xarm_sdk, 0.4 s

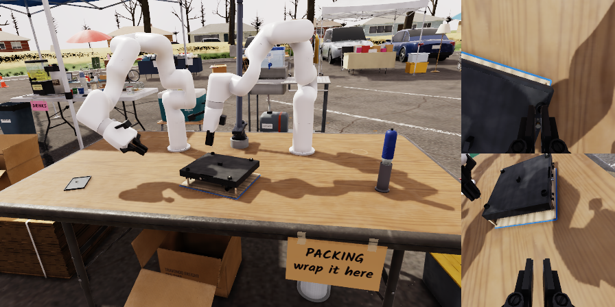R 441 -339 137, -2 83 -56, 92 -21 -34, 11. L 309 -79 139, -1 -21 -98, -100 0 1, 6. Camera 1441 247 524, -91 -19 -36, -19 98 -5
right.set_servo_cartesian([440.6, -339.3, 137.4, -149.2, -49.1, 52.8])
right.set_gripper_position(102)
left.set_servo_cartesian([309.0, -78.7, 139.2, 179.3, -12.0, -89.7])
left.set_gripper_position(55)

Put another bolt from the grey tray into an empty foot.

right.set_servo_cartesian([459.2, -434.1, 127.7, -153.2, -24.2, 41.7])
left.set_servo_cartesian([303.2, -77.6, 117.3, 179.2, -12.1, -89.7])
left.set_gripper_position(2)
